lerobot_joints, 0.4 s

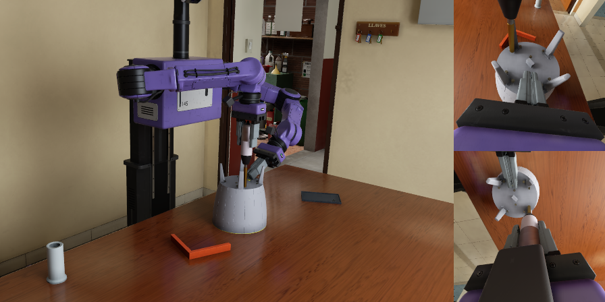R joints 100 46 89 100 58 117 104, 506 -182 288, 0 -1 -100, 100 2 0, 35. L joints 72 26 89 87 109 49 -76, 474 -100 160, -15 -81 -57, -98 18 0, 2. Torso joints 772. Base. Camera 1288 -1297 619, -59 77 -26, 79 62 4
{"right_j1.pos": 99.8, "right_j2.pos": 46.1, "right_j3.pos": 89.0, "right_j4.pos": 100.2, "right_j5.pos": 58.3, "right_j6.pos": 116.9, "right_j7.pos": 103.8, "right_grip.pos": 38, "left_j1.pos": 72.0, "left_j2.pos": 26.1, "left_j3.pos": 88.6, "left_j4.pos": 87.2, "left_j5.pos": 109.3, "left_j6.pos": 48.9, "left_j7.pos": -75.8, "left_grip.pos": 2, "t1.pos": 771.9, "forward.pos": 0.0, "left.pos": 0.0, "turn_left.pos": 0.0}

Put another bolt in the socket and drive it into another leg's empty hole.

{"right_j1.pos": 99.4, "right_j2.pos": 46.2, "right_j3.pos": 89.1, "right_j4.pos": 100.1, "right_j5.pos": 58.4, "right_j6.pos": 116.5, "right_j7.pos": 103.9, "right_grip.pos": 26, "left_j1.pos": 72.0, "left_j2.pos": 25.8, "left_j3.pos": 88.4, "left_j4.pos": 86.9, "left_j5.pos": 109.2, "left_j6.pos": 49.1, "left_j7.pos": -75.9, "left_grip.pos": 6, "t1.pos": 771.5, "forward.pos": 0.0, "left.pos": 0.0, "turn_left.pos": 0.0}
